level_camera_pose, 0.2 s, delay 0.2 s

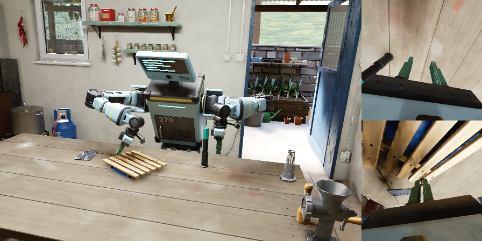R -339 605 1506, -51 86 -1, 13 7 -99, 8. L 210 519 1358, 0 100 0, -24 0 -97, 44. Base. Camera 691, 1 26 97, 100 -3 0
R415651627449586499513507401008 L553630589500600500476500403044 B500500500

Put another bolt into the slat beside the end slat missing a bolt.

R416653626447585499513507401000 L552630590
